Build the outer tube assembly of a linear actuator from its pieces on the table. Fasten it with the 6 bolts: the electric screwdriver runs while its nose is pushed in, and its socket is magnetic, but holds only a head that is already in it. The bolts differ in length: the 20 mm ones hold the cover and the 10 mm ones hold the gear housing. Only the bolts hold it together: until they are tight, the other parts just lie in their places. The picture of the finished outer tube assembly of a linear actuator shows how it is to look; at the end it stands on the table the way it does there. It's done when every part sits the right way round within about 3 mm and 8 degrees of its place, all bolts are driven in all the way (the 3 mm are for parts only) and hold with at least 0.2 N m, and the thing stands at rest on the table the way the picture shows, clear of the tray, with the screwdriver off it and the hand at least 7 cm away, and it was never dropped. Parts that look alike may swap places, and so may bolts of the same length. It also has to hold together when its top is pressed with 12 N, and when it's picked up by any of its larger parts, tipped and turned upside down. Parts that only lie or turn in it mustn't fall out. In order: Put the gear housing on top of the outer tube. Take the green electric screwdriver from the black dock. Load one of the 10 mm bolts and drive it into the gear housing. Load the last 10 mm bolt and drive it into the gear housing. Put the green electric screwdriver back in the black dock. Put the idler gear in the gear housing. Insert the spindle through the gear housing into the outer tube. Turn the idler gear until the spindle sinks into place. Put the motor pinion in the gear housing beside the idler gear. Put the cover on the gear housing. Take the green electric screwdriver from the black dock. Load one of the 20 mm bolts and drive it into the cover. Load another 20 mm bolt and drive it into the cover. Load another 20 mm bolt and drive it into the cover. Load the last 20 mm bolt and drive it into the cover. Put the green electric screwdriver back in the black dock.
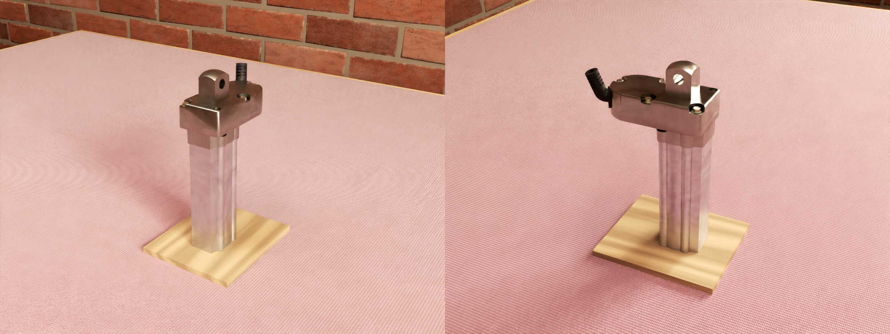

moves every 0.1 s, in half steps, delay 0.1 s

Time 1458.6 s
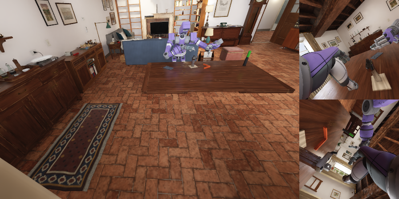C536 R662646753515508401599498515026t515519625i515575625m506544574r490540566e564673801 L711642737447582480573557537080t515501624i521406626m504406625r487405621e747655813

L508504503467506483500
L508504503467506483500
L508504503467504483500
L508504503468504485500
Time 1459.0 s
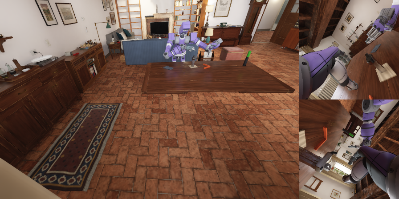C536 R662646753515508401599498515026t515519625i515575625m506544574r490540566e564673801 L713643736456581461582554520080t515501624i521406626m504406625r487405621e747657815

L508504503468506485500
L508506503467506483500
L508506503467506483500
L508506503467504483500
